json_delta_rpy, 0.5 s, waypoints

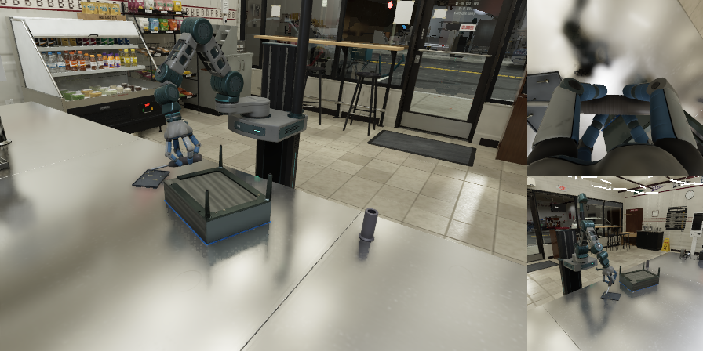R 549 24 838, 0 36 -93, 29 89 34, 41, tips 0 -31 155, 30 0 155, 0 29 155, -30 0 155. Base. Camera 1423 970 1358, -76 -50 -41, -57 82 5

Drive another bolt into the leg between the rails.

{"arm": {"position": {"x": -4.6, "y": 9.7, "z": 4.1}, "rotation": {"roll": -1.1, "pitch": -0.1, "yaw": 0.1}, "grip": 0.17, "thumb": {"thumb_x": 1.0, "thumb_y": 19.8, "thumb_z": -8.8}, "index": {"index_x": -31.9, "index_y": 1.0, "index_z": -17.0}, "middle": {"middle_x": 5.0, "middle_y": -33.0, "middle_z": -18.0}, "ring": {"ring_x": 30.0, "ring_y": 0.0, "ring_z": -17.0}}}
